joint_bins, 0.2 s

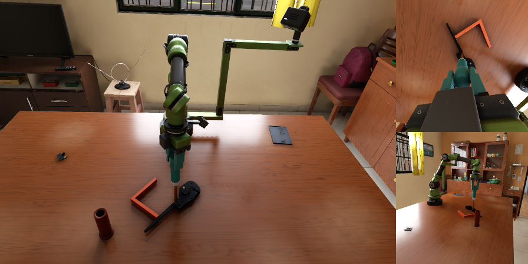R joints -4 23 -3 81 -27 90 32, 457 5 231, 2 -3 -100, -85 -53 0, 37. Camera 1037 26 797, -79 7 -61, 4 100 5

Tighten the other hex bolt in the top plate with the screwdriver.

127 128 127 127 128 128 130 74
